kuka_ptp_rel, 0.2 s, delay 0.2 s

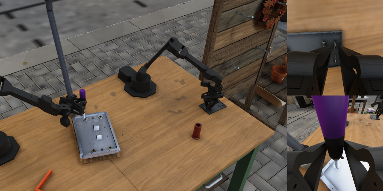R joints 60 2 123 96 44 60, 159 -14 942, -29 89 -35, 95 31 1, 31. L joints -29 31 85 8 70 138, 472 667 781, -2 -16 -99, -17 -97 16, 12. Camera 1455 -764 2194, -58 52 -63, 63 77 7

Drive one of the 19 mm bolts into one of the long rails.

R: PTP_REL {A1 0.00, A2 0.26, A3 0.16, A4 0.43, A5 0.02, A6 -0.61}
R: GRIP(20.9)
L: PTP_REL {A1 -0.05, A2 0.04, A3 0.02, A4 0.11, A5 -0.06, A6 -0.07}
